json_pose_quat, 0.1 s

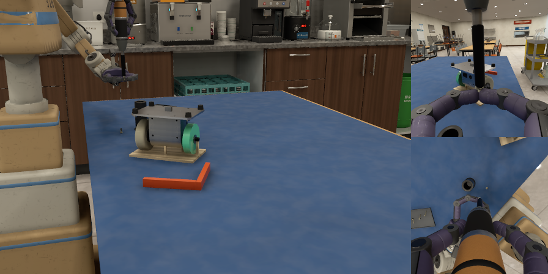R 304 -57 1080, 0 0 -100, -82 -57 0, 30, tips 0 -23 146, 0 23 146. L 306 -61 929, 17 -99 0, -99 -17 0, 0, tips 0 7 130, 0 -7 131. Base. Camera 155 -1482 1139, 27 92 -27, 96 -28 0
{"right": {"position": [0.304, -0.057, 1.080], "rotation": [0.001, -0.887, 0.462, 0.002], "gripper": 0.030, "thumb": [0.000, -0.023, 0.146], "index": [0.000, 0.023, 0.146]}, "left": {"position": [0.306, -0.061, 0.929], "rotation": [0.455, 0.543, -0.456, 0.539], "gripper": 0.000, "thumb": [0.000, 0.007, 0.130], "index": [0.000, -0.007, 0.131]}, "base": [0.000, 0.000, 0.000]}

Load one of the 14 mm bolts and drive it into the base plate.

{"right": {"position": [0.304, -0.057, 1.081], "rotation": [0.001, -0.919, 0.395, -0.002], "gripper": 0.015, "thumb": [0.000, 0.002, 0.135], "index": [0.000, -0.012, 0.129]}, "left": {"position": [0.306, -0.061, 0.930], "thumb": [0.000, 0.000, 0.126], "index": [0.000, 0.002, 0.124]}}
